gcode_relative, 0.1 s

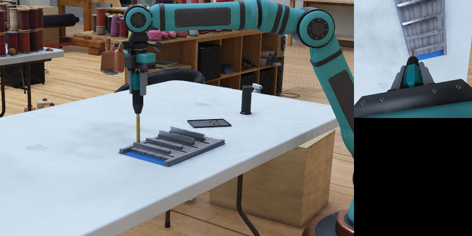R 694 539 197, -1 -1 -100, -100 5 1, 33. Base. Camera -409 1958 572, 54 -80 -25, -83 -56 2

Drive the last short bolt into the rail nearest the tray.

G91 G1 X0.6 Y0.8 Z-0.5 A0.0 B0.0 C0.0 S0.4
